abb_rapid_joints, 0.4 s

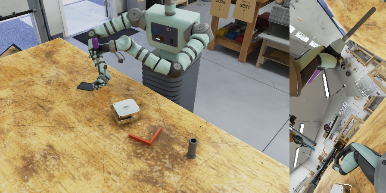R joints 59 58 -94 96 80 71 51, 543 -150 148, 36 89 27, 93 -37 0, 0, tips 15 34 90, 16 42 92, 6 36 59. L joints 77 15 -46 90 32 -51 -32, 596 -163 368, 98 -17 -11, 18 98 5, 0, tips 30 -55 86, 16 -30 60, 5 -28 59. Torso joints 228. Base. Camera 1424 748 1026, -65 -45 -61, -56 83 0
T_ROB_R: MoveAbsJ [58.6,57.9,-94.4,96.4,80.4,71.2,51.3], vmax, fine, tool0;
T_ROB_R: g_MoveTo 0.0;
T_ROB_R: Set_thumb [14.9,33.5,90.1];
T_ROB_R: Set_index [16.0,42.4,91.7];
T_ROB_R: Set_middle [5.6,36.4,59.1];
T_ROB_L: MoveAbsJ [77.2,14.5,-45.8,90.4,31.8,-51.2,-32.3], vmax, fine, tool0;
T_ROB_L: g_MoveTo 0.0;
T_ROB_L: Set_thumb [30.2,-54.9,85.7];
T_ROB_L: Set_index [16.3,-29.6,59.7];
T_ROB_L: Set_middle [4.9,-28.5,59.2];
Set_torso [227.7];
Set_base [0.0,0.0,0.0];

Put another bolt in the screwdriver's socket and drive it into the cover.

T_ROB_R: Set_thumb [15.5,34.4,89.3];
T_ROB_R: Set_index [15.9,42.3,91.6];
T_ROB_R: Set_middle [5.5,36.5,59.5];
T_ROB_L: MoveAbsJ [75.1,13.2,-46.1,92.0,27.6,-53.3,-30.9], vmax, fine, tool0;
T_ROB_L: Set_thumb [27.9,-63.8,79.6];
T_ROB_L: Set_index [18.4,-38.8,43.1];
T_ROB_L: Set_middle [3.9,-38.5,48.2];
Set_base [0.0,0.2,0.0];
